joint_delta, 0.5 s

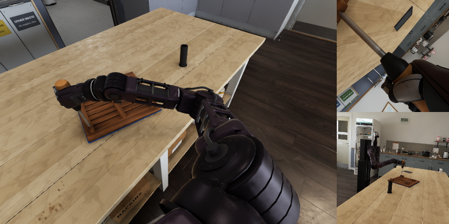R joints 38 49 -37 111 52 -30 -85, 597 -144 949, 99 -1 -12, -1 98 -19, 0, tips 31 51 88, 16 29 67, 5 25 65, -7 22 62, -18 23 63. Torso joints 583. Base. Head -51 50. Camera 99 -62 1299, 41 -50 -77, -77 -63 0

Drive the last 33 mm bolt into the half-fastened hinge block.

R495501497497500505497500t498510494i500507476m500514482r499514482l498512473 B500500500
